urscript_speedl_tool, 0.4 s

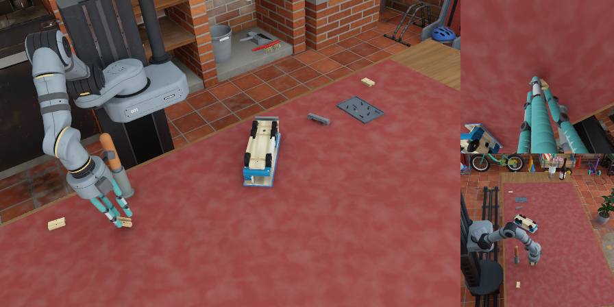R -421 852 818, 18 98 7, -92 19 -34, 31. Base. Camera 906, -8 63 77, 99 13 0

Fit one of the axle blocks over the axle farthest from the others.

speedl(in_tool([0.048, 0.098, -0.023, -0.72, 0.00, 0.44]), a=5)
rq_move(207)
set_base([0.000, 0.000, 0.000])
